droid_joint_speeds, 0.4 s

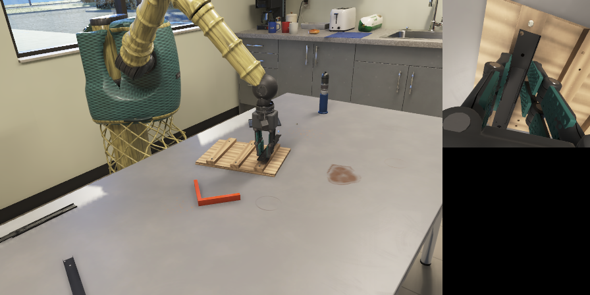R joints 141 32 -10 96 -26 -41 -86, 707 -561 819, 0 0 -100, -98 21 0, 24. Torso joints 527. Base. Camera 831 -1717 1374, -22 88 -42, 98 21 -6

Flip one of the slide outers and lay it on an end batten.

[-0.03, 0.00, 0.00, 0.01, 0.00, 0.03, 0.01, 1.00, 0.000, 0.000, 0.000, 0.000]
